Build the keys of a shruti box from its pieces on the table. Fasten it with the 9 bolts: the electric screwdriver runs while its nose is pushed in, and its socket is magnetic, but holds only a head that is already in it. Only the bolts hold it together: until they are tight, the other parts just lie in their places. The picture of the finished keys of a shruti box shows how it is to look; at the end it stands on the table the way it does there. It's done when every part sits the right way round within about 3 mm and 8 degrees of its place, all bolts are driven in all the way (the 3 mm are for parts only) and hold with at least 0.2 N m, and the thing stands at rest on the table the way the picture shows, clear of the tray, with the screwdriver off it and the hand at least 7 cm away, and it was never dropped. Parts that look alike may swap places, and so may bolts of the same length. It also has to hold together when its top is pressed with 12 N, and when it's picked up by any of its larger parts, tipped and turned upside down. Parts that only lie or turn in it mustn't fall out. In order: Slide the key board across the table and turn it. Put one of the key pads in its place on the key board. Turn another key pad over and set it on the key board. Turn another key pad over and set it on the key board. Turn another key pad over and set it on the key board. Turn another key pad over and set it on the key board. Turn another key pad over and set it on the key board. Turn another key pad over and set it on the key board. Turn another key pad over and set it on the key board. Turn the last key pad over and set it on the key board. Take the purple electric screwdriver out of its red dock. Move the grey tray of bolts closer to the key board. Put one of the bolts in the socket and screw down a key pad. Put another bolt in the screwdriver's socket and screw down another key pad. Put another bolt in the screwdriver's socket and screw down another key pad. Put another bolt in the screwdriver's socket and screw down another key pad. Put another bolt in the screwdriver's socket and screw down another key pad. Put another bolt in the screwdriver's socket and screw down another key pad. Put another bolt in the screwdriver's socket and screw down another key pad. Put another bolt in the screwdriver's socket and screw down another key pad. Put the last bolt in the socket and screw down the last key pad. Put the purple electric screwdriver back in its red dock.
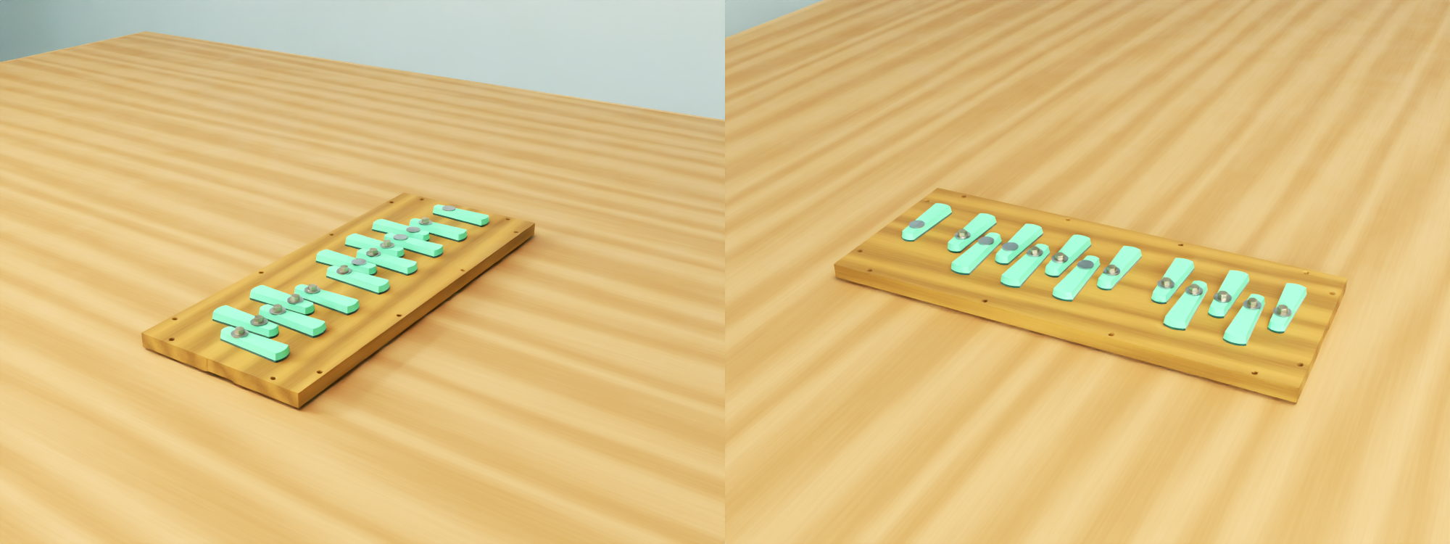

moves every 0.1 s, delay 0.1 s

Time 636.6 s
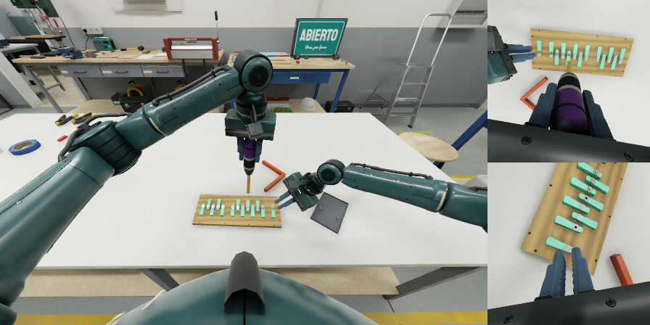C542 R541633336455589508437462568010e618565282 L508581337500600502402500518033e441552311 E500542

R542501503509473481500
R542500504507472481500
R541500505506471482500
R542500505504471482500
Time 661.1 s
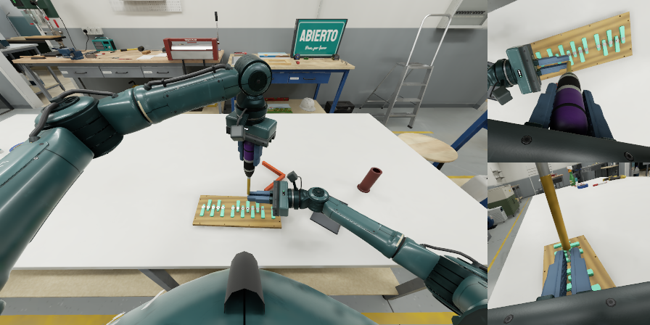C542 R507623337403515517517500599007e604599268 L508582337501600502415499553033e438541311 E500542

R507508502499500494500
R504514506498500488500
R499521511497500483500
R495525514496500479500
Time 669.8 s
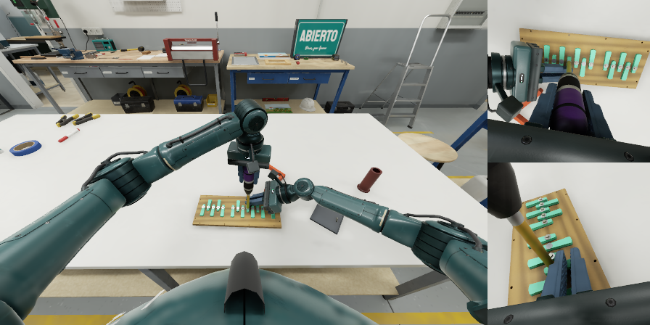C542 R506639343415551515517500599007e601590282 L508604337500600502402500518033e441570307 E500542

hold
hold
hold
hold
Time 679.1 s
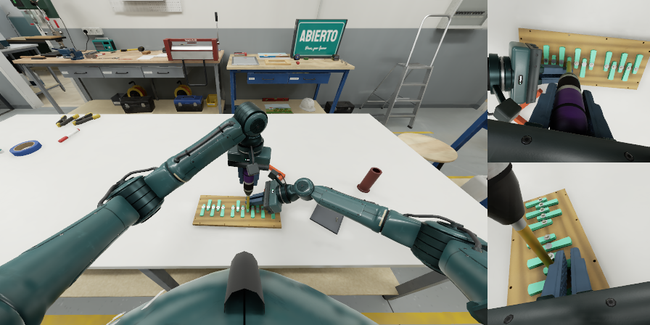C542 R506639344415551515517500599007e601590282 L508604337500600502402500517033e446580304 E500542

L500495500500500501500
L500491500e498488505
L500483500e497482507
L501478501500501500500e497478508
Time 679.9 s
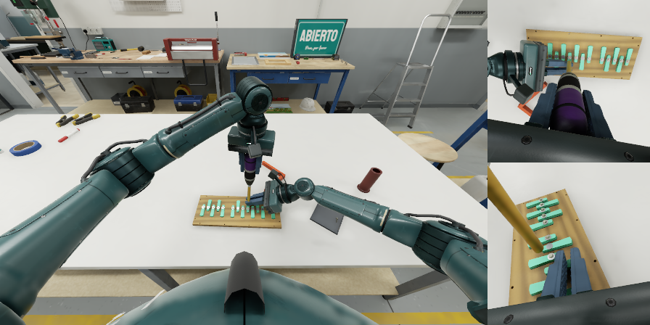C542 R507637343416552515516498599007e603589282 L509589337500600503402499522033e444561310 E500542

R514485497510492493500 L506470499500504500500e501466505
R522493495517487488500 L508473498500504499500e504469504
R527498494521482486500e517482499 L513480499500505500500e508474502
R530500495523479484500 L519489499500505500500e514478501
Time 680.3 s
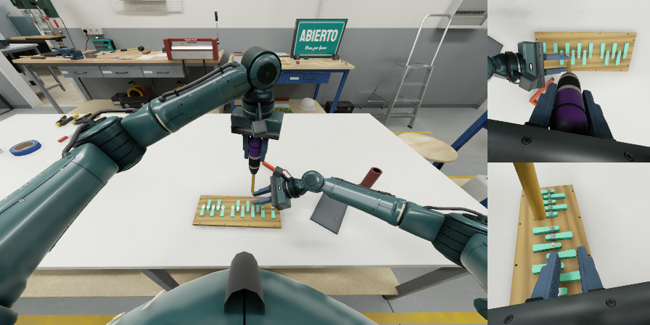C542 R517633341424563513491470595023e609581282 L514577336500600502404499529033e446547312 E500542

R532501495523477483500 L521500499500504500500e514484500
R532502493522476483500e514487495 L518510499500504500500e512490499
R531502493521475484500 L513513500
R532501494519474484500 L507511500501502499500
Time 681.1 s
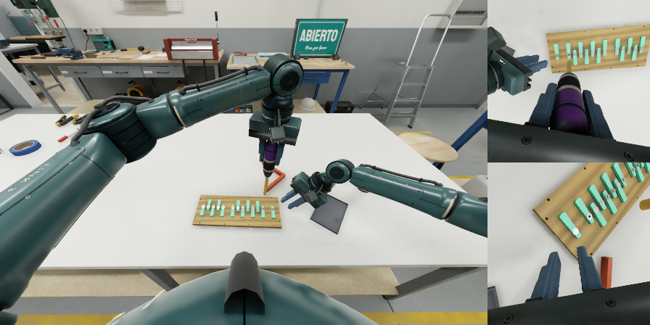C542 R546634336453588508416453526023e620569277 L522582336500600503406499535033e452544311 E500542

R533501494513470485500e508487496
R533500493511469486500 L499499500
R534500493510468486500
R533500493508468486500
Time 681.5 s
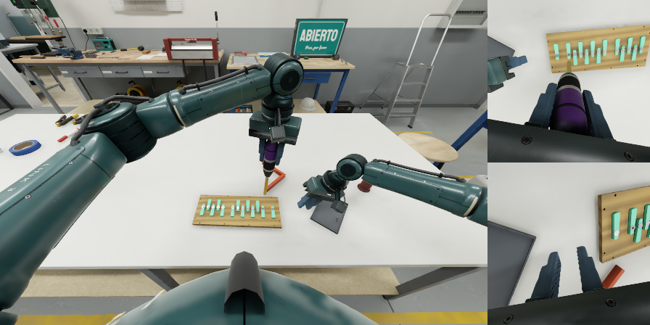C542 R560634333468595505407469482023e624564274 L522582336500600503406499535033e452544311 E500542

R533500493507467486500
R533501493505466486500
R533501493503466487500
R534501493502467487500e505490495
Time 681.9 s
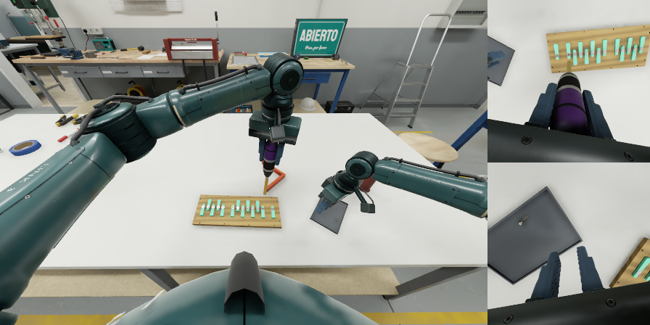C542 R574634330487599501425491435023e626561272 L522582336500600503406499535033e452544311 E500542

R529503494502471489500
R523505495500476491500
R515508497499485494500
R507508499500494497500
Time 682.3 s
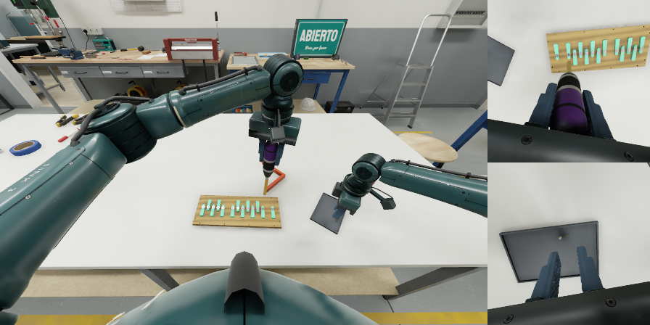C542 R585636328500600500452500412023e628559270 L522582336500600503406499535033e452544311 E500542

R502506499
hold
R499500499500500500500
hold
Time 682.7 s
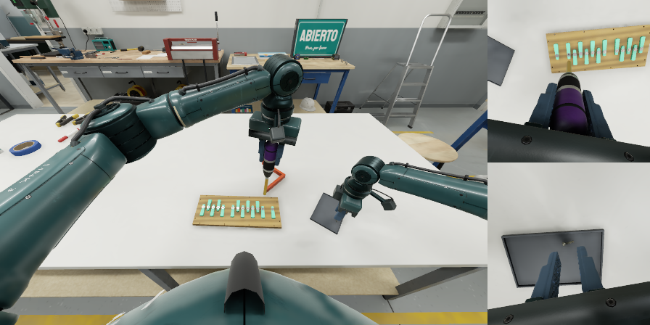C542 R585638328501600500453500412023e627560270 L522582336500600503406499535033e452544311 E500542

R500500500
hold
hold
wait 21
R500499500500505500500
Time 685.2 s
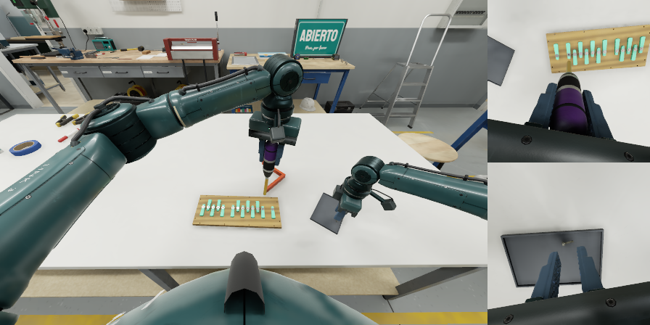C542 R585638328501600500452500412023e627560270 L522582336500600503406499535033e452544311 E500542

R500499500500512500500 L500498500
R501499499500522500500
R502499499500532500500
R501498499500538500500
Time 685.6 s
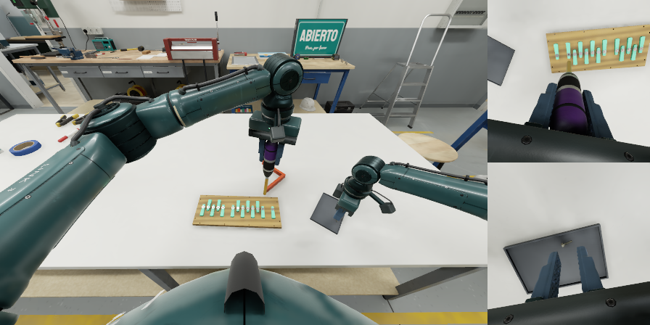C542 R586637327501600500427500432023e628560270 L522582336500600503406499534033e452544311 E500542

R501498499500541500500
R501498499501542500500e501498498
R502498500501541500500
R502498500500541500500
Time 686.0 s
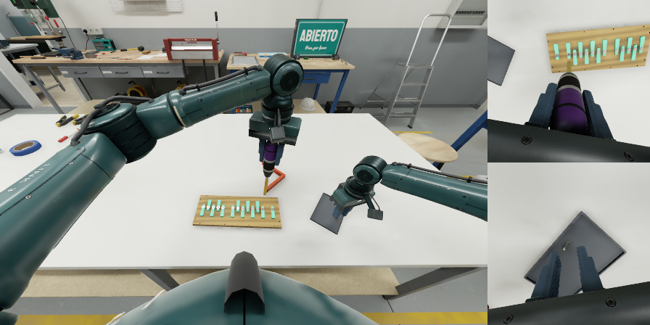C542 R586637327501600500400501495023e628561269 L522583336500600503406499535033e452544311 E500542

R501499499500541501500
R501498499500541501500
R502498499500542500500
R502498499500542500500e501498499
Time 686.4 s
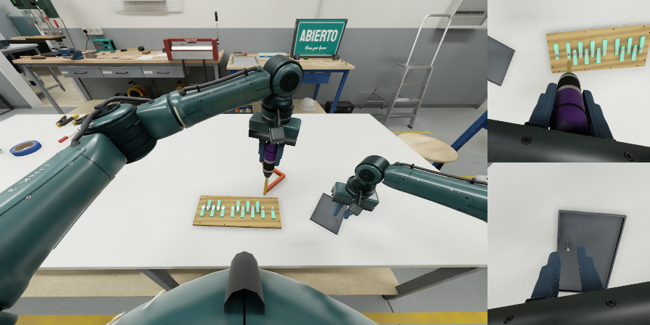C542 R587636327500600500413500549023e628562268 L522583336500600503406499535033e452544311 E500542

R501498499500542500500
R501498500500541500500
R501498499500541500500
R502498499500542500500
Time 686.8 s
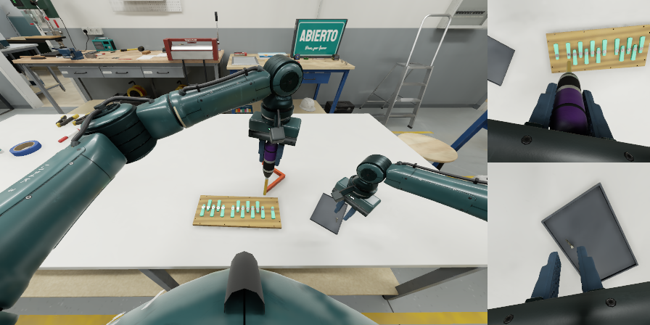C542 R588635327500600500459500591023e629561267 L522582336500600503406499534033e452544311 E500542

R502498499500541500500
R501498499500541500500
R501499499500541500500e501498499
R501502499500536500500
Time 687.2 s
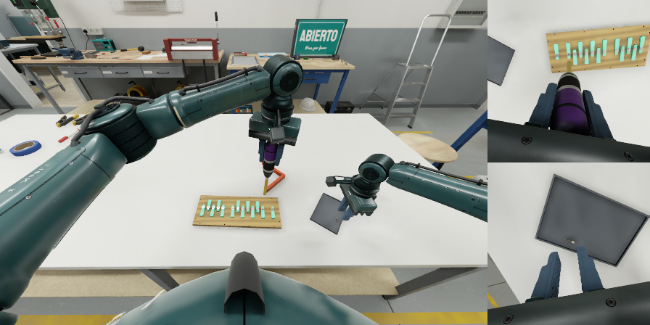C542 R588635326500600500521500598023e629562266 L522582336500600503406499535033e452544311 E500542

R501505499500528500500
R501508499500518500500
R501508499500508500500
R500505500
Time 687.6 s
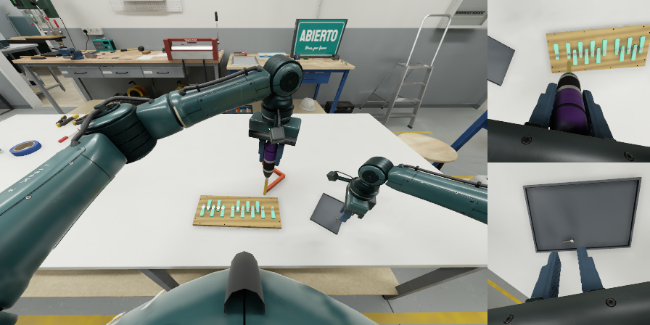C542 R589638326500600499549500587023e629563266 L522582336500600503406499535033e452544311 E500542

hold
hold
hold
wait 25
R500500499500500500497
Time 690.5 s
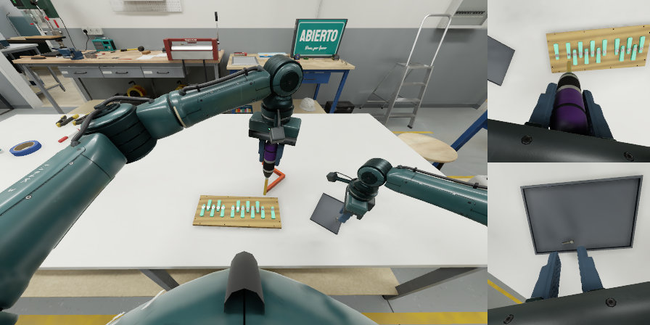C542 R589638326500600500549500587023e629563266 L522582336500600503406499535033e452544311 E500542

R500500500500496500500
R500501501500489500497
R499501501500479500500
R499500501501469500497
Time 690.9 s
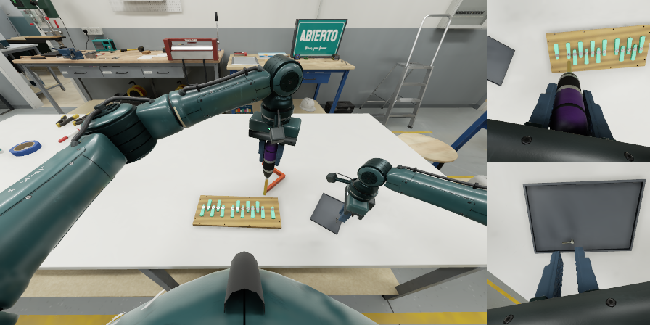C542 R589638326500600499532500595017e629563266 L522582336500600503406499535033e452544311 E500542

R500500501501463500500
R500501501500460500500
R500501501500459500500e499496504
R499501501500458500500
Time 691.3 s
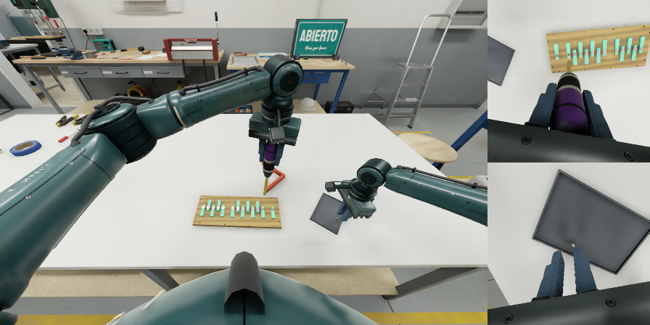C542 R588639327500600500473500596014e629562267 L522582336500600503406499535033e452544311 E500542

R499501501500458500500
R499502501500459500503
R500501501500459500500
R500501501500459500497
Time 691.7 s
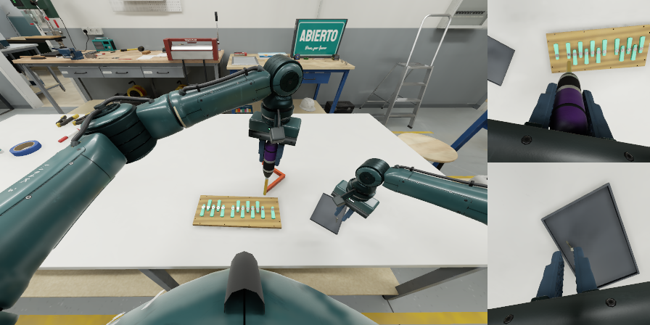C542 R588639327500600500426500568017e628562268 L522582336500600503406499535033e452544311 E500542

R500501501500459500500
R500501501500458500500e499497503
R500501500500459500500
R500501501500459500500
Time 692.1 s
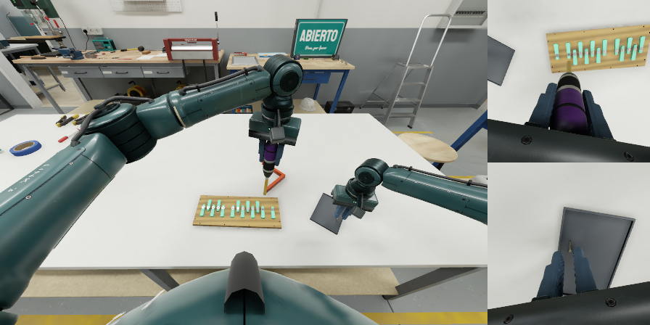C542 R588640328500600500401500511014e628561268 L522583336500600503406499535033e452544311 E500542

R499502501500458500500
R499501501500458500500
R500501501500458500503
R500501501500459500500e500496503
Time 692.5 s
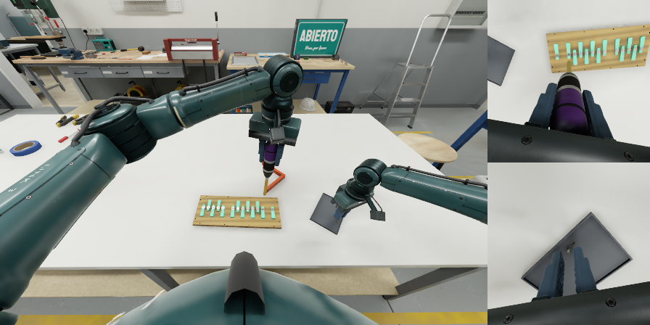C542 R588640328500600499418499443016e628562269 L522583336500600503406499535033e452544311 E500542

R500501501500459500497
R500500501500459500500
R500501501500459500500
R500501501501459500500
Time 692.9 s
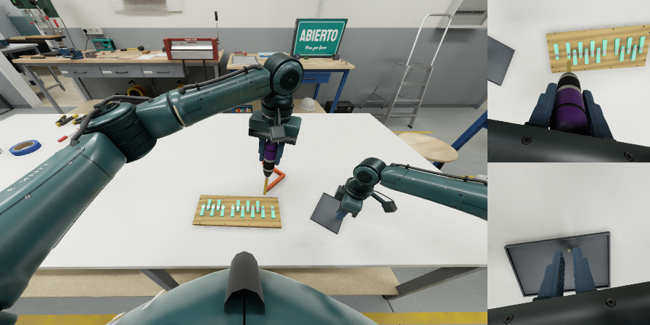C542 R588640328500600499468499405013e627560270 L522582336500600503406499534033e452544311 E500542

R500501501501458500500
R500502501500458500500
R499502502500459500500e498497504
R499501501500459500500
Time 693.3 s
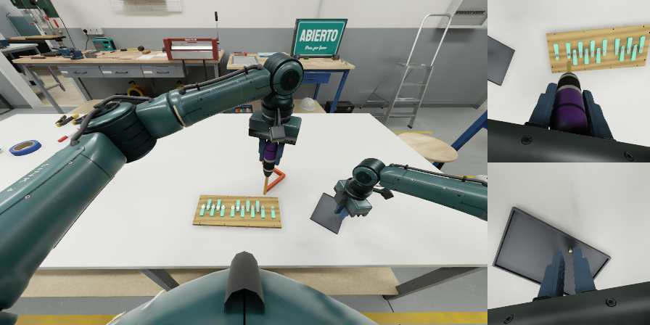C542 R588641329500600499530499405013e627560271 L522582336500600503406499535033e452544311 E500542

R500500501500458500500
R500501501500459500500
R500501501500459500500
R499501501500459500500
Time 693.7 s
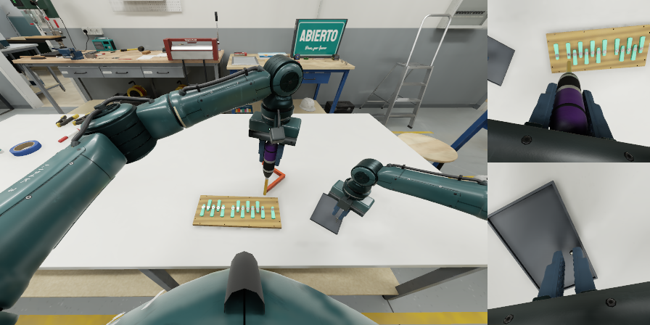C542 R588642329500600499576499435013e627560272 L522582336500600503406499535033e452544311 E500542

R499501501500459500500e500496502
R500501501501459500500
R500502501500462500500
R500503501500468500500
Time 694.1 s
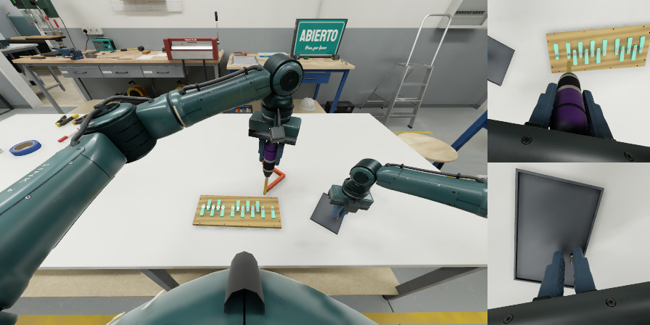C542 R588642330501600500600499499013e626559273 L521582336500600503406499534033e452544311 E500542

R500505500500478500500
R500506500500489500500
R500506500500496500500
R500504500500499500497
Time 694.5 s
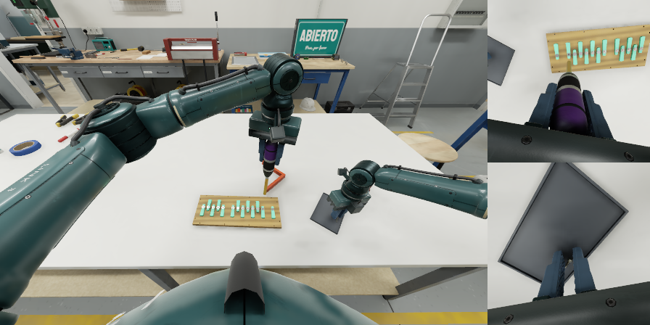C542 R587644330501600500598499520013e626560273 L522582336500600503406499535033e452544311 E500542

R500502500
R500501500500500500497
hold
hold
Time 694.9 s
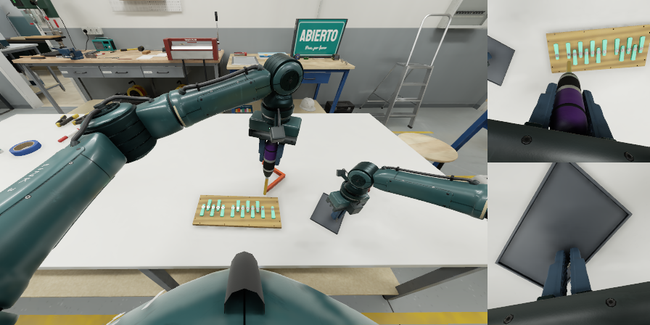C542 R588645330501600500598499521006e626560273 L522582336500600503406499535033e452544311 E500542

R500499500
R500497500
R499496500500503500500
R498496501500506500500
R498498502500506500500
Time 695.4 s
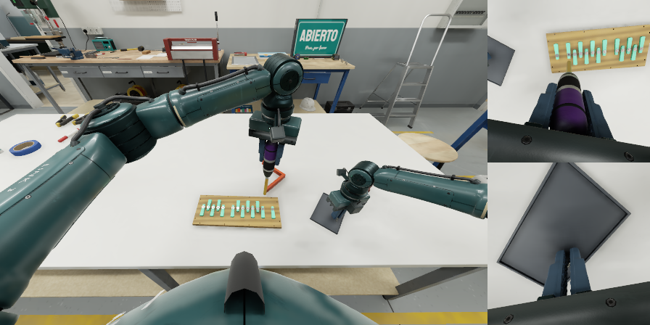C542 R587644330501600499598499518006e626560273 L522582336500600503406499535033e452544311 E500542

R498502503500505500500
R499504502500503500500
R499503501
hold
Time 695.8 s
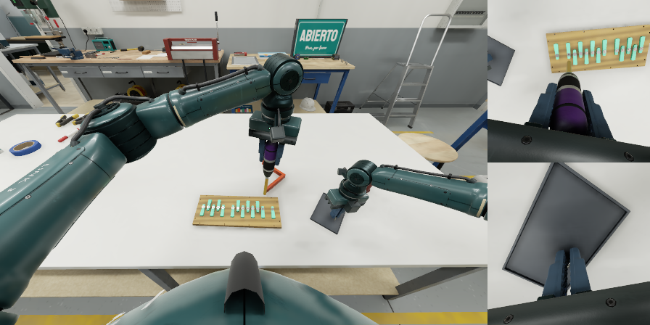C542 R587645331501600499599499512006e625560274 L522582336500600503406499535033e452544311 E500542

R500501499500500500504
hold
R500500500
hold
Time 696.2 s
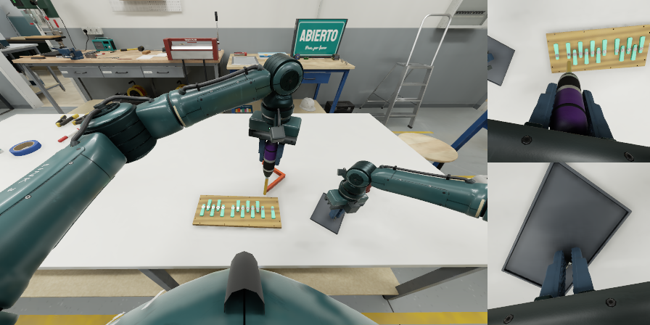C542 R586645331501600499599499512010e625560274 L522582336500600503406499535033e452544311 E500542

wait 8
R500497500 L500499499
R500492499 L500498499
R499486499500503500500
R499483499500507500503
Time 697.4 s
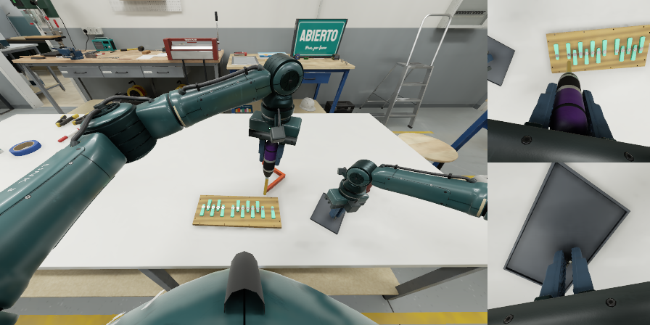C542 R586643331501600499599499511010e626559274 L522582336500600503406499535033e452544311 E500542

R499484496500515500500
R499487494500524500497e504493495
R498490493500530500497
R498494492500533500500
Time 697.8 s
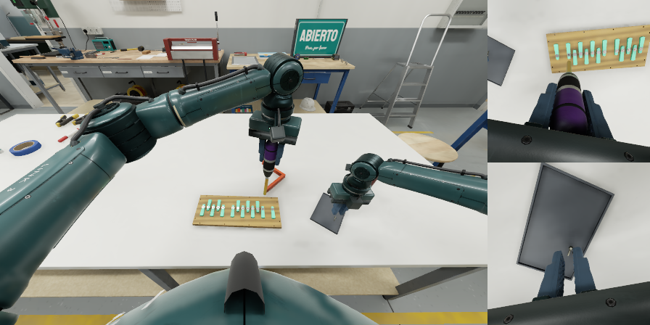C542 R586636329501600499599499483009e627557272 L522582336500600503406499535033e452544311 E500542

R499499493500528500500
R499503495500522500500
R499506496500513500500
R499507498500505500503
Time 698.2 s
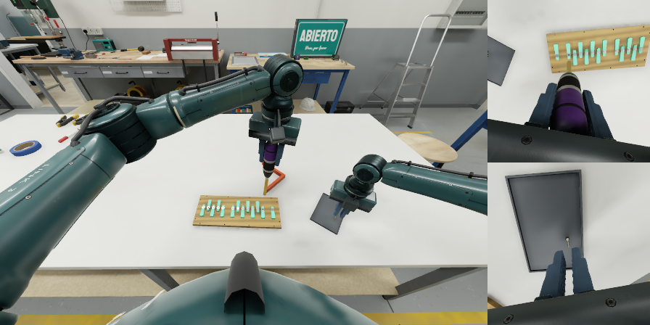C542 R585637327500600500585499447010e628558270 L522582336500600503406499535033e452544311 E500542

hold
R500501500500500500497
hold
R500500500500500500497
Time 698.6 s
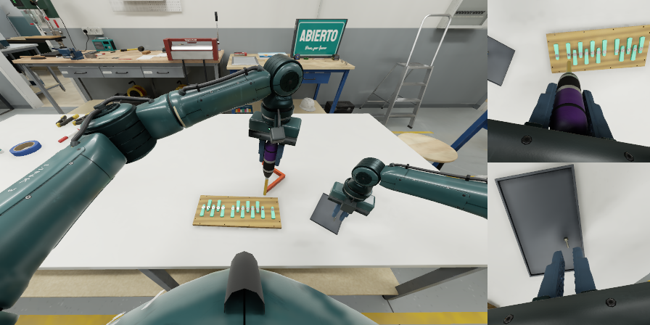C542 R585638326500600500583499445010e628558270 L522582336500600503406499535033e452544311 E500542

hold
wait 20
R500501500
R500503500
R500507500500501500500
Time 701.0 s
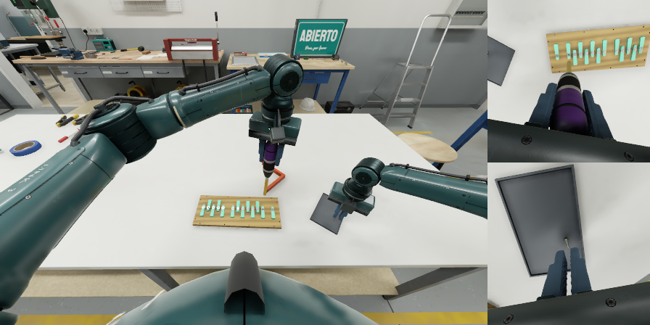C542 R585639326500600500583499445007e628559270 L522582336500600503406499535033e452544311 E500542

R500511500
R499514500500501500500
R499512500500501500500
R500509500
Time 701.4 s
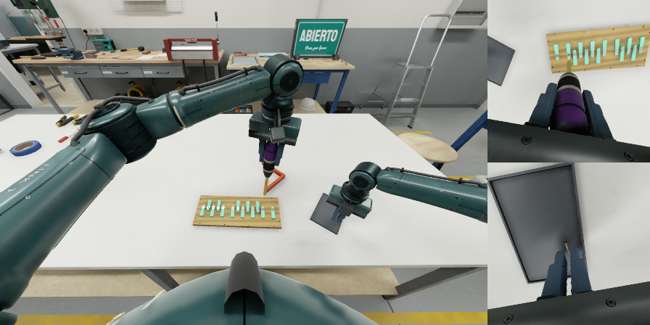C542 R585644326500600499582499443007e627561271 L522582336500600503406499535033e452544311 E500542

R500507500
R500504500
hold
R500501500500500500493
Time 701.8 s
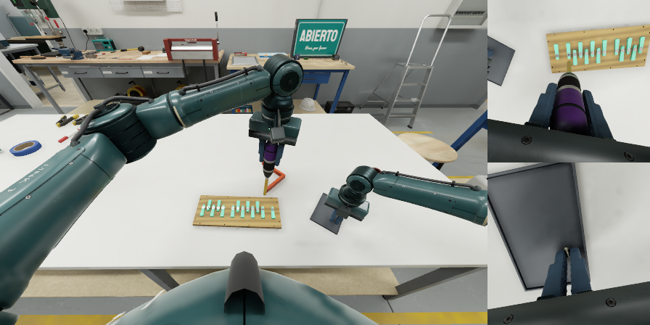C542 R585646326500600499582499443007e626561272 L522582336500600503406499535033e452544311 E500542

hold
hold
hold
hold
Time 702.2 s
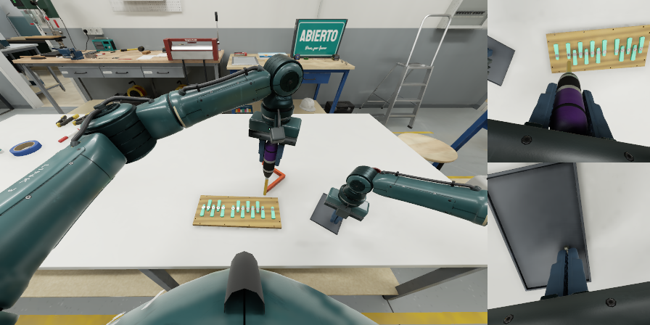C542 R585646327500600500582500443002e626561272 L522582336500600503406499535033e452544311 E500542

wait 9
R500497499
R500493499 L501500500
R499486501501503501500 L501499500500501499500
R497482501501508503500 L500499500
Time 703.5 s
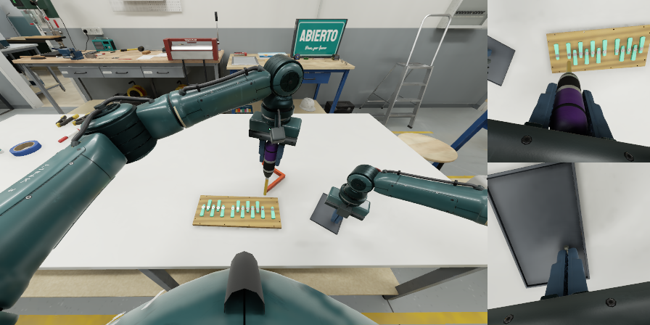C542 R584642326500600500581500442002e627560271 L522582336501600503406500535033e451544311 E500542

R493486501501517506500e504493496 L499499500500500500500
R488492502501525509500
R485495502500531511500
R483497501499534513500
